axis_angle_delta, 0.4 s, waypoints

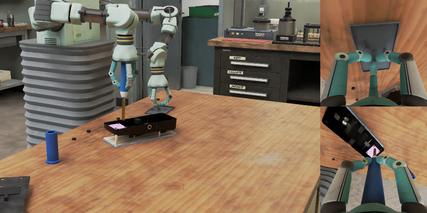R 567 -379 222, 0 0 -100, -25 -97 0, 22, tips 0 -15 146, 15 6 146, -22 12 146. L 464 79 22, 10 -10 -99, 84 54 3, 12, tips 0 14 132, 12 -7 132, -12 -7 133. Base. Camera 1430 -1774 576, -44 86 -26, 89 46 0

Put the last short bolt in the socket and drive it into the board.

right position: 0.0 0.0 0.1; gripper: 0.7; thumb: 0.0 2.5 -1.5; index: -3.2 -1.5 -2.5; middle: 3.1 -1.7 -2.0
left position: 0.0 -0.1 -2.1; rotation: -0.55 -0.33 0.77 0.8; gripper: 1.2; thumb: 0.0 0.0 0.0; index: 0.0 0.0 0.0; middle: 0.0 0.0 0.0
base: 0.0 0.0 0.0
